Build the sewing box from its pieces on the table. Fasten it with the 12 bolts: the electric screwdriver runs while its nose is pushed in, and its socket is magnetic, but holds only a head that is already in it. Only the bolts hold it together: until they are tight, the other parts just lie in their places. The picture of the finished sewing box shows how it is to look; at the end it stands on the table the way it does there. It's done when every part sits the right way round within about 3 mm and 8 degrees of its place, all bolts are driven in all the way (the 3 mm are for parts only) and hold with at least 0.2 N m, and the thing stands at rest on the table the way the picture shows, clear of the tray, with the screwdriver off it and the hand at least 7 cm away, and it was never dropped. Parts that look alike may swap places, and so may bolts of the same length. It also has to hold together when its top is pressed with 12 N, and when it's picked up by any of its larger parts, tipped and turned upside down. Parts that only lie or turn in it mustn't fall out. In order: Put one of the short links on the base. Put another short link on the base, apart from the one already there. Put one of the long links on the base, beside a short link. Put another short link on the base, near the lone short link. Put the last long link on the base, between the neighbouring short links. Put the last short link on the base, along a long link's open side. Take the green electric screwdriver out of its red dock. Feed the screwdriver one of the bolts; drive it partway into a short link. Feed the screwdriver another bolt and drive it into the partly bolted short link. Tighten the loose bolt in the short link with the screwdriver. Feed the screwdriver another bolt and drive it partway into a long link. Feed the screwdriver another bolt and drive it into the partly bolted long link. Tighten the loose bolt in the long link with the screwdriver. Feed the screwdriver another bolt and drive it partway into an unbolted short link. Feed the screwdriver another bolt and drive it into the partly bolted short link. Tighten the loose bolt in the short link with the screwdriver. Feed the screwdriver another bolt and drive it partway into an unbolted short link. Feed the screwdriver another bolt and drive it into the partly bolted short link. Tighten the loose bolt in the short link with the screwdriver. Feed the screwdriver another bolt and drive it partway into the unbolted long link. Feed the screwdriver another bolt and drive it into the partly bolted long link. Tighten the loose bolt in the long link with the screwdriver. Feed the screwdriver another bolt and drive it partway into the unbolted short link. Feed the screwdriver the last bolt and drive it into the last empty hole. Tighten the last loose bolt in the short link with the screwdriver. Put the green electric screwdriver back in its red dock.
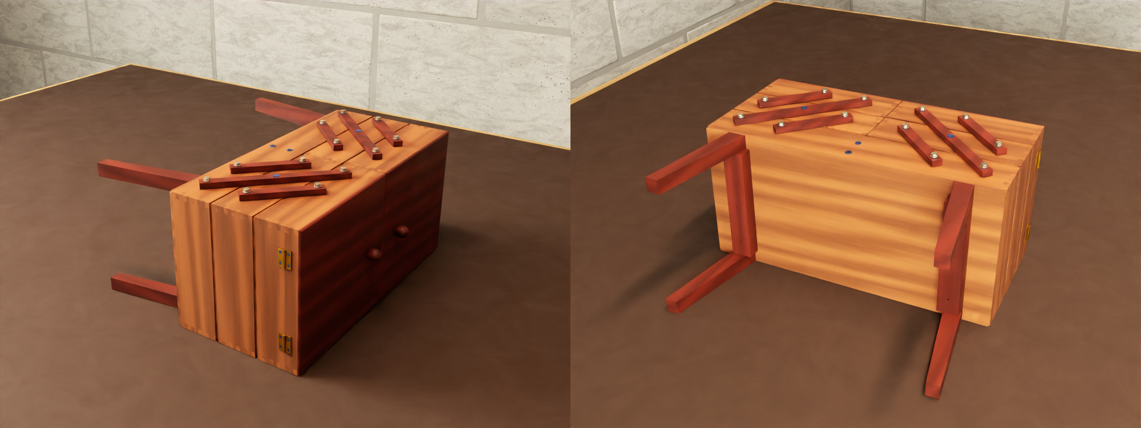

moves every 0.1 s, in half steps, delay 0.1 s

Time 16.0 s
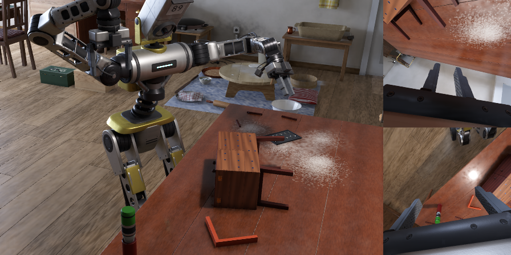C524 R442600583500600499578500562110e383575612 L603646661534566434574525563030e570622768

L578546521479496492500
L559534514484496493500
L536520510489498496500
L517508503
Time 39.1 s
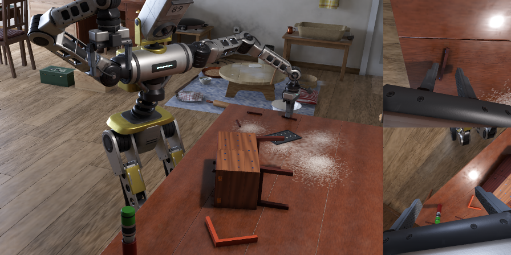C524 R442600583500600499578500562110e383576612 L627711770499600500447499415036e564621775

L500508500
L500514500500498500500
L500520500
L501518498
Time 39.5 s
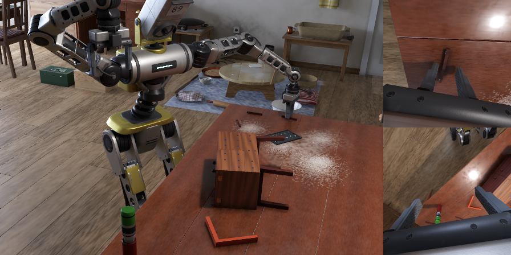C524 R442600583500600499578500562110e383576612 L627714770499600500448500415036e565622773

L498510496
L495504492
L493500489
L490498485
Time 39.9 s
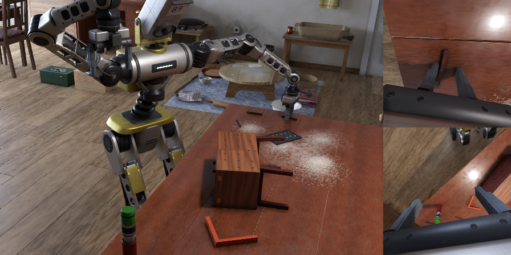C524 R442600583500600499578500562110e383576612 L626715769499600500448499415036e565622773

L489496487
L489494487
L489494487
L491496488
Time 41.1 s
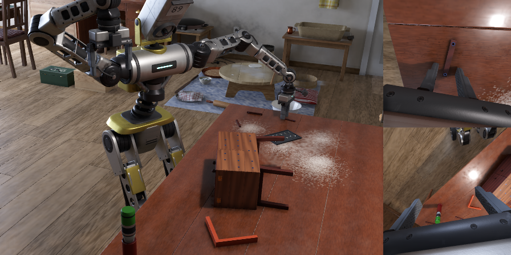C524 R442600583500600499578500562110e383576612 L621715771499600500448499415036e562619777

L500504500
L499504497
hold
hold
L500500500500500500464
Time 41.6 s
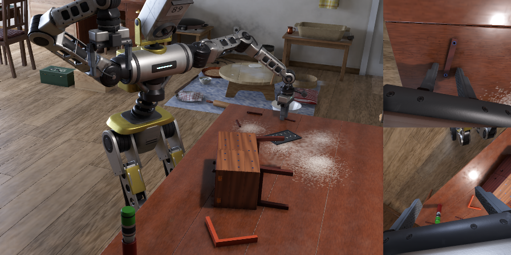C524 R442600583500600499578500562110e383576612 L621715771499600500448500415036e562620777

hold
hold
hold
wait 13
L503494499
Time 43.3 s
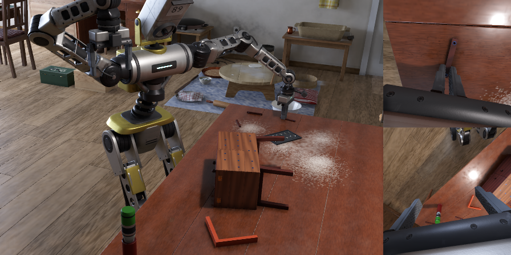C524 R442600583500600499578500562110e383576612 L621715771499600500448500415009e562620777

L500484496500502500500
L493474480500508500500
L483470462500514500500
L473466440500524500500
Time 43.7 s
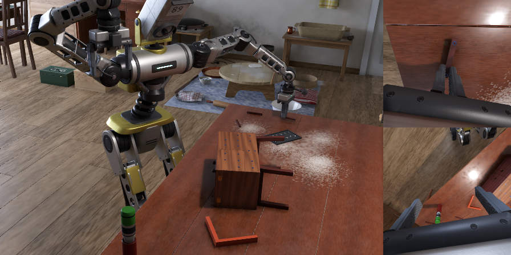C524 R442600583500600499578500562110e383576612 L619710766500600500443500418009e559618779

L466466424500530500500
L460464415500532500500e486494512
L456464413499534502500
L457464412499534502500
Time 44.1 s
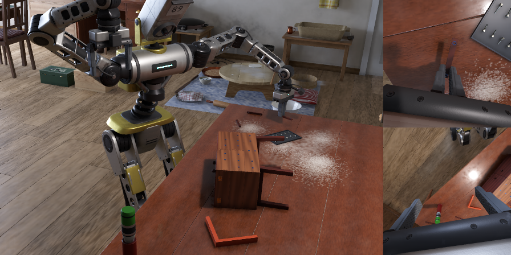C524 R442600583500600499578500562110e383575612 L611703749500600500425500434009e556616782

L457468412499534502500
L458468410500534500500
L457468412500534500500
L459466413499534502500
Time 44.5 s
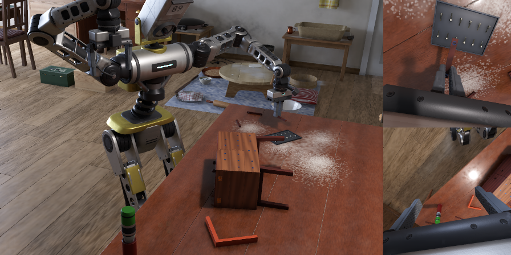C524 R442600583500600499578500562110e383575612 L602695730500600500411500455009e558615781

L462466412499534502500
L463466410500534500500
L463464410500534500500
L461464409499534502500
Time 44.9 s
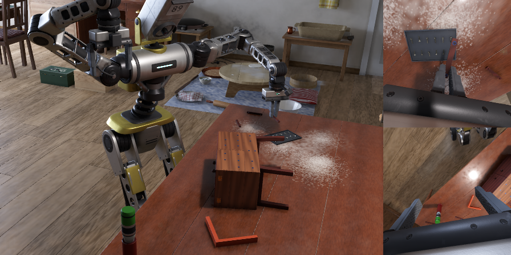C524 R442600583500600499578500562110e383575612 L594688711500600500402500479009e564618775

L461466409499532502500
L460466411500532500500
L460466411500534500500
L461466409500534500500e545516424
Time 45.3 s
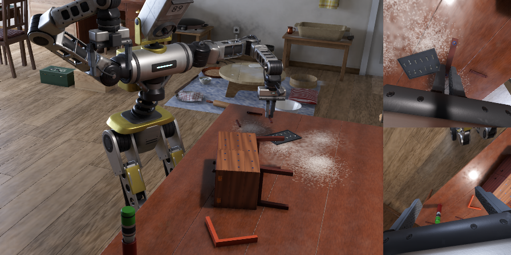C524 R442600583500600499578500562110e383575612 L586680691500600500400500504009e574624762

L463466410500534500500
L458468410500534500500
L455472408500534500500e532508403
L455482408500534500500
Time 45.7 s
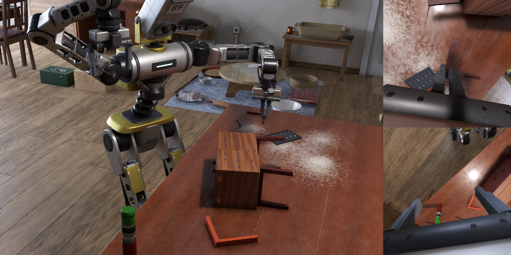C524 R442600583500600499578500562110e383575612 L577673672500600501404500530009e582626743

L455494408499534502500
L455502408499534502500
L458502407500534500500
L460500404500534500500e494498396
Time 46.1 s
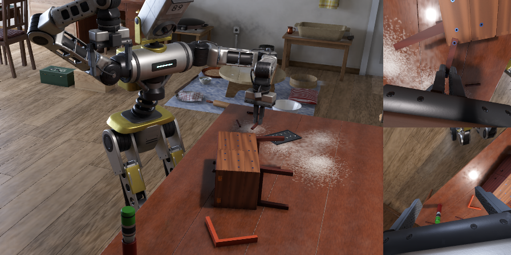C524 R442600583500600499578500562110e383575612 L568673652500600501415499553009e585628720

L462498403498534499500
L463498410498532499500
L464498423498528499500
L474500445498520499500
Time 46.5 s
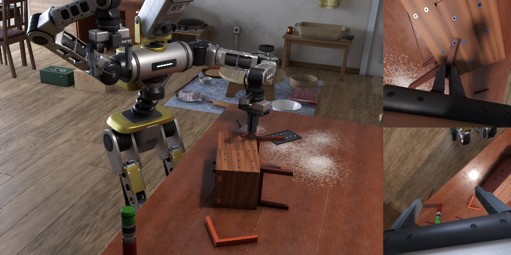C524 R442600583500600499578500562110e382575612 L560672632500600501430499571009e581627700

L483504466499512502500
L492504486499506502500
L498502496
hold
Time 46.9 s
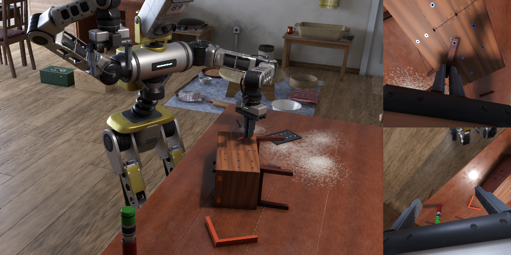C524 R442600583500600499578500562110e382575612 L558673628500600501435499576009e579628696

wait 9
L501502498
L501508498
L501514498
L502518497
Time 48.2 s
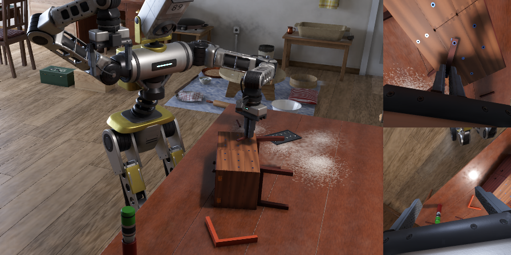C524 R442600583500600499578500562110e382575612 L558674628500600501434499575009e579628696

L500518496
L500512496
L501508498
L500506500
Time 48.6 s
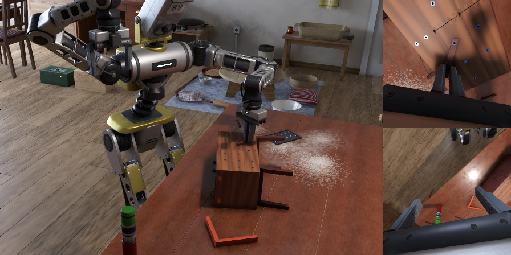C524 R442600583500600499578500562110e382575612 L558677627500600501434499575009e579630695

L500506500
L498504499
L498504499
hold
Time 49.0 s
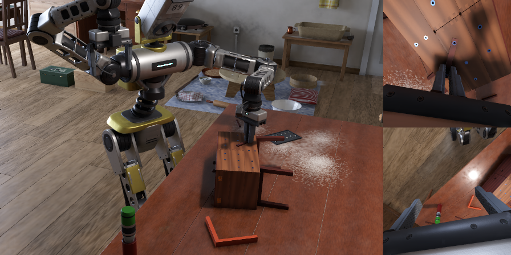C524 R442600583500600499578500562110e382575612 L558678627500600501434500575009e579630695

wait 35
L500506500500500500515
L500506500500500500508
hold
L500498500
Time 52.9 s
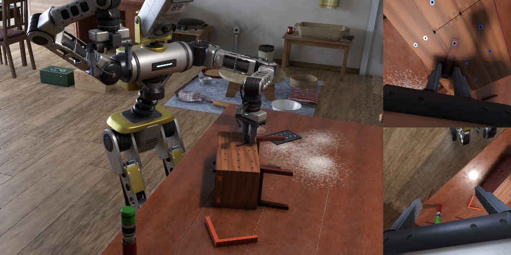C524 R442600583500600499578500562110e382575612 L558679627500600501434499575017e579630695

L500496500
L498488499
L498478499
L498458499
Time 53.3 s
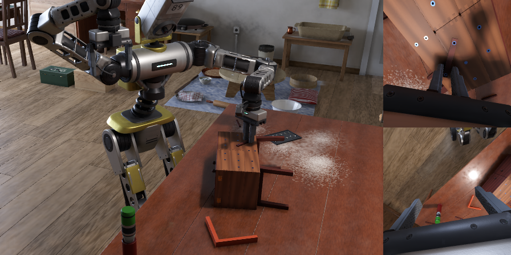C524 R442600583500600499578500562110e382575612 L558676627500600501434499575017e579629695

L499442502
L499432502
L499434502e500460496
L498448499
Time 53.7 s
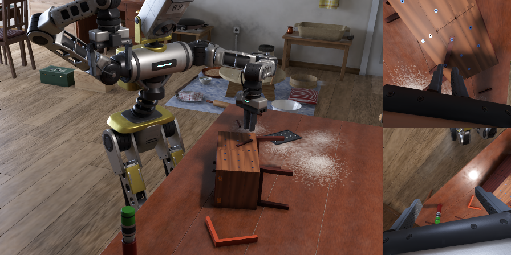C524 R442600583500600499578500562110e382575612 L557663627500600500434500576017e579622694

L498464499e498466499
L500482500
hold
hold
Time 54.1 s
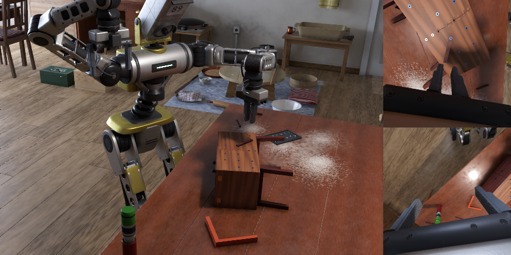C524 R442600583500600499578500562110e383575612 L557658627500600501434499575017e579618694

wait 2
L500500500
R497500501 L498500499500502500500 B496500495
R489500503500502500500 L492500490500504500500 B487500484
R471500506500506500500 L480498479500506500500 B475501469
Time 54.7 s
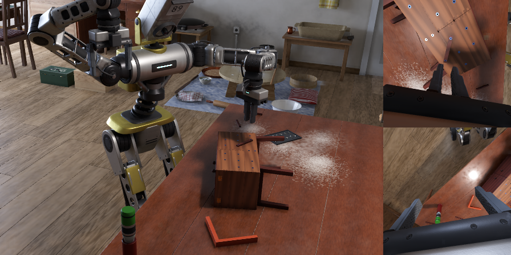C524 R440600584500600500579500561110e379576616 L556658626500600501436499577017e577618692

R452498511500510500500 L468496467498510499500 B464501454
R447498515500512500500e466516522 L461498463498512499500 B455502442
R451500515498512499500e470504535 L459500467500512500500 B449503434
R463498515498510499500e479500536 L466498475500510500500 B445504429
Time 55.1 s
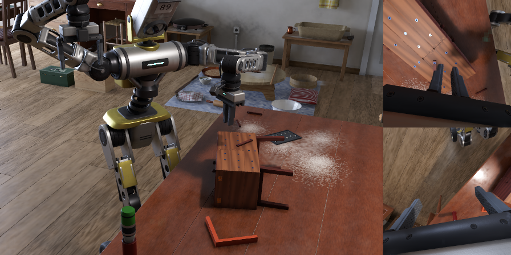C524 R405600604500600500591500542110e351579650 L528658620500600501454499589017e558617681

R474498512500508500500e489498526 L477498484498506499500 B443504427
R486500508 L487500490498504499500 B444504429
L497500498 B448503434
R509500496501498503500 L510502503500498500500 B455503441
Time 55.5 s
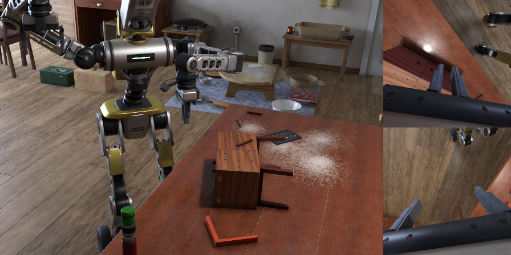C524 R369600642501600499598500518110e329579698 L491658625501600501479500598017e536617678

R520500486501494503500e509496482 L521502508500494500500 B463502452
R529500478500492500500e509496468 L535502512501492503500 B473501465
R535500469500490500500e513492466 L546500513501490503500 B484500479
R539500465500488500500 L549502515500488500500 B496500491
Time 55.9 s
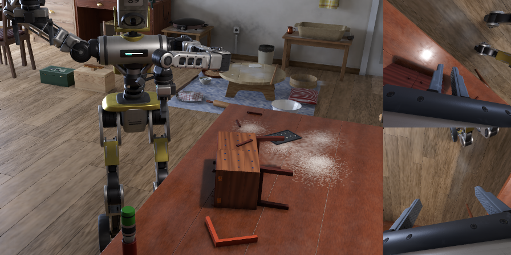C524 R358600663500600499600500509110e324578718 L478657636500600500487500599017e532617683

R538502467502490501500e518484469 L545504515500490500500 B508500494
R524500479500494500500 L528502507500494500500 B518500489
R501502494500500500500 L502502497 B528499480
R485502510501504498500 L484500493503504499500 B537499471
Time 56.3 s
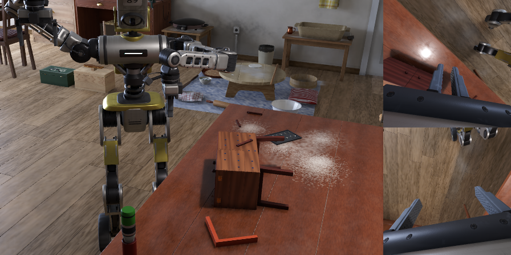C524 R362600656499600499599501512110e327576711 L483658633500600500484500599017e536618676

R480502514501506498500 L476500490503506499500 B545499465
R484500516500506500500 L476502490500506500500 B552498459
R486500515500506500500 L479500492500506500500 B558497455
R487502513500504500500 L480500495500506500500 B563497451
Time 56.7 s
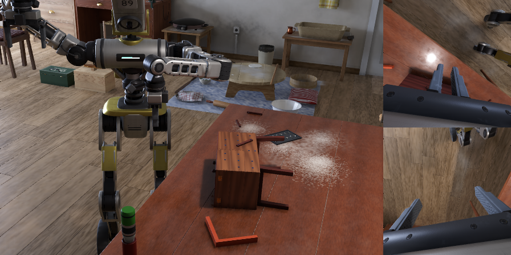C524 R351600648500600499600500497110e323579705 L468658607500600500499500600017e524617641

R488502512500504500500e499502513 L484500495 B567497448
R494498510 L489502496500502500500 B569497447
R496498507500502500500 L492500498500502500500 B568497447
L496500500 B567496448
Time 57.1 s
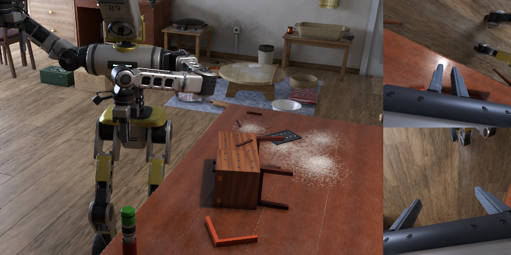C524 R338600636500600499598500479110e320579697 L445658574500600501517499598017e506617599

B565496450
R502500497 L502500501 B561497453
R504500493502498501500 L509500501500498500500 B554498457
R506500490500496500500 L515498502500496500500 B547499463
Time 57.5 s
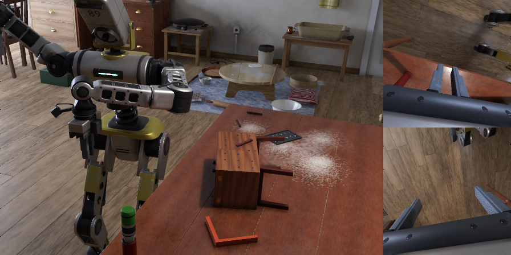C524 R324600624500600499593500464110e316579687 L421658547501600501532499595017e487617564

R505500487500496500500e498498485 L518498501500496500500 B540499469
R506500482500494500500 L520500498500496500500 B531499476
R505500480500494500500 L523500497500494500500 B521500483
R510498480500494500500 L526498499497494501500 B511500491
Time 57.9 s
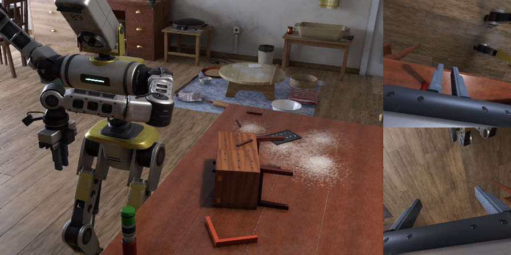C524 R317600615500600500592500460110e314577679 L409658533501600501537499593017e478618547

R512498477500494500500 L531498500497494501500 B504500499
R510498476499492502500 L530500497500492500500 B501500507
R508500475499492502500 L530500497502492501500 B502500514
R511500474500494500500 L530500497500494500500 B504500520
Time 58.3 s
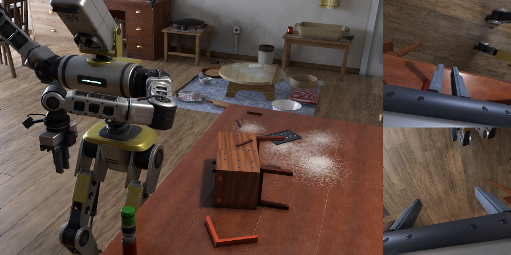C524 R318600608499600500594501465110e314574672 L415658531500600500531500595017e485618547

R511500474500494500500e499494478 L527500498500494500500 B506500527
R510500476498494499500 L524500498501494498500 B507500533
R511502478498494499500 L526500499500494500500 B508500540
R512500479500494500500 L525502501500494500500 B509501546
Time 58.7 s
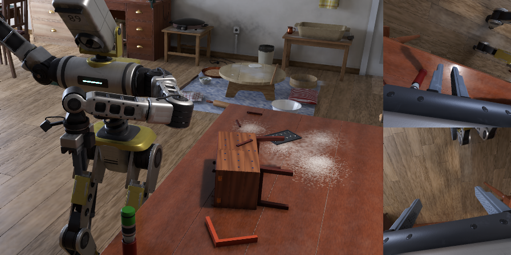C524 R324600591500600499597500478110e312573654 L431658528501600500519500598017e499618552

R514500480500494500500 L525500501500494500500 B510501552
R514500480500494500500 L524500503500494500500 B511501557
R511500481500496500500 L521500503500494500500 B512500562
R512500484500496500500 L519500504 B513500567
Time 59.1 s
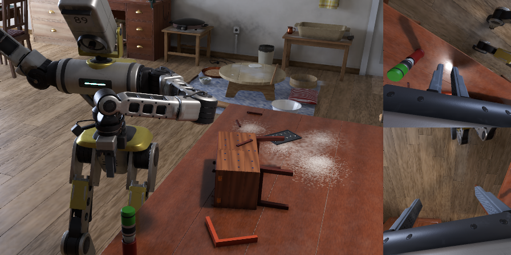C524 R338600567500600500600500498110e315571627 L455658527500600500498500600017e518619564

R513500487500494500500 L518500506502496501500 B514501571
R512500488 L518500506500494500500 B515501575
R512500491500496500500 L516500507 B515501578
R511500493 L512500507501498498500 B515501581
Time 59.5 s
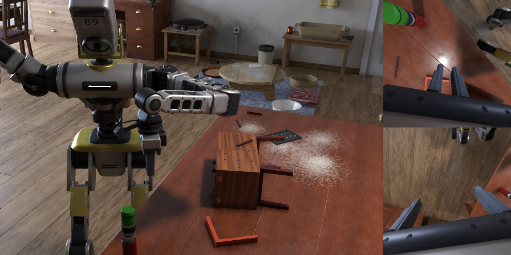C524 R359600542500600500597500523110e324569595 L483658532500600500473500596017e536619583

R510500494500498500500 L510500506502498501500 B516502583
R509500496498498499500 L509500505500498500500 B517502584
R507500497 L505502503500498500500 B517501585
R503500499500498500500 L502500504 B516501585
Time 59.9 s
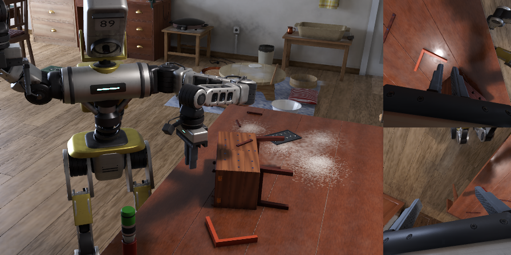C524 R390600521500600499588500548110e341569563 L511658545500600500449500586017e549619607

B516501585
B516501584
B516501583
R496500500 L498500496 B516501581
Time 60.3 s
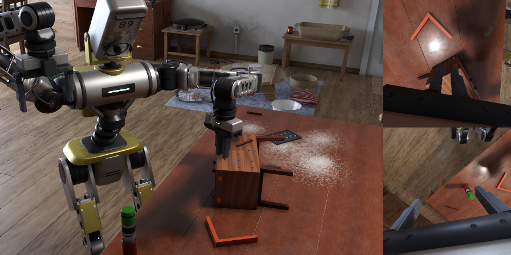C524 R422600509500600500572500569110e365569538 L533658563500600501428500570017e555619633

R495500501500502500500 L497500493 B515501578
R493500500 L497500493500502500500 B514501575
R488500500498504499500 L495500492 B514501571
R487498499 L496500488500504500500 B513501567
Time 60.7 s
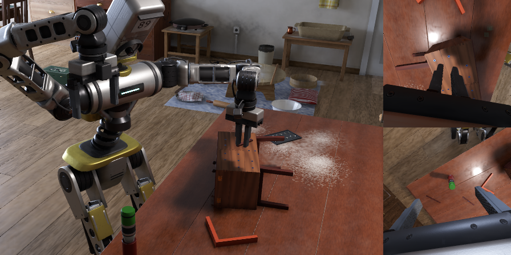C524 R452600506500600500555500583110e389569521 L549658583500600500415500552017e554619655

R488500497500504500500 L497500486 B512501563
R486500496 L497500486500504500500 B511501558
R483500497500504500500 L496500484500504500500 B510501553
R480500495500504500500 L496500479500504500500 B509500547
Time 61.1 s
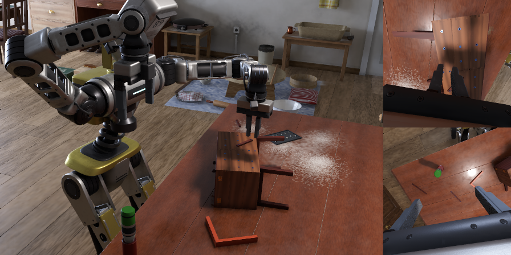C524 R475600507500600499541501591110e409570511 L558658599500600500407500538017e551619670

R479500492500506500500 L496498479500504500500 B508500541
R479500492500506500500 L495498476500506500500 B507500534
R478500494500506500500 L495500476500506500500 B505500528
R476500493500506500500 L498500476500506500500 B504500521
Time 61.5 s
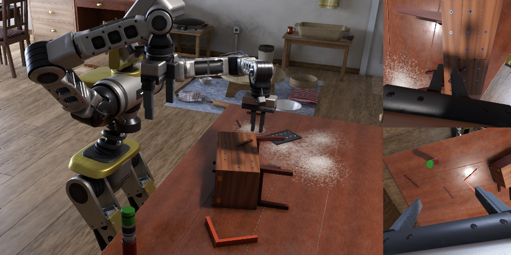C524 R486600509500600499534501594110e420572506 L562658607499600500405499531017e548619676

R476500490500506500500 L496500475501506498500 B503500514
R476500490500506500500 L498500473501506498500 B502500507
R477500491500506500500 L498500476500506500500
R481500493500504500500 L496500479500506500500
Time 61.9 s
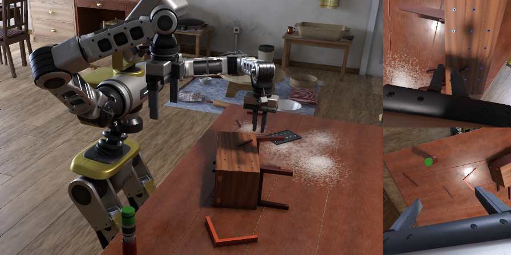C524 R486600508500600499535500594110e419574504 L563658605500600501405500531017e548618673

R487500495500504500500 L498500485
R493500496 L501500491500502500500
R497500498 L500500496
L500500500
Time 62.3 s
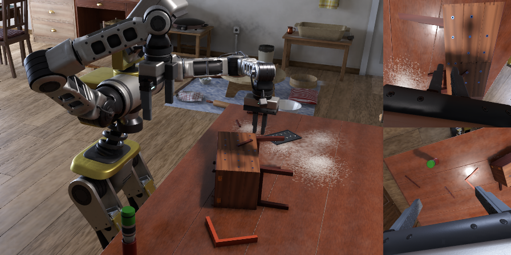C524 R483600507500600499538500593110e418575503 L562658602500600501406499534017e548618671

hold
hold
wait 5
L501500503500498500500
L498504515500492500500
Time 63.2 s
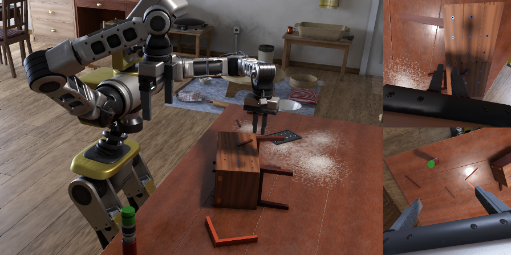C524 R483600507500600499538501593110e418575503 L562658602500600501406499533017e548618671

L497510533500484500500
L497518556500472500500
L496522577500462500513
L493520589500454500500
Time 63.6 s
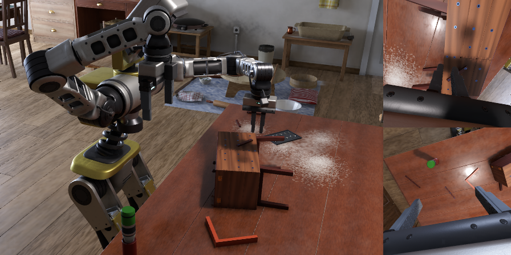C524 R483600507500600499538500593110e418575503 L562661614500600501401500514030e546620682

L491518593500450500500
L491520593499450502500
L494524592499452502500
L491524593502452501500
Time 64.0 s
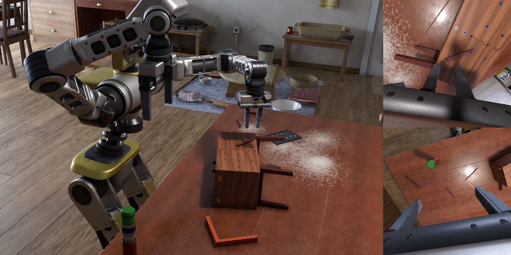C524 R483600507500600499538500593110e418576503 L560666634499600500403499477030e538623701

L489522593502450501500
L490524592500452500500
L496530589500452500500
L499544583502452501500
